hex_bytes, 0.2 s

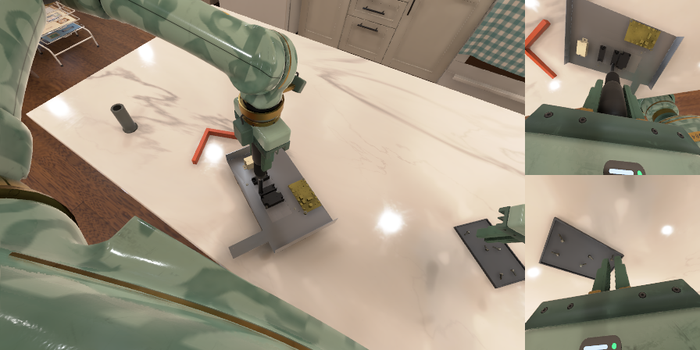R 509 537 174, -10 97 22, -86 -19 46, 9. L -4 397 291, -1 100 0, 51 1 -86, 34. Base. Head 28 58. Camera 599, 0 85 53, 100 0 0

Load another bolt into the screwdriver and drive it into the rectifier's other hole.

7A46C58969368B2561E9480380580B800800800C6D800800800800800
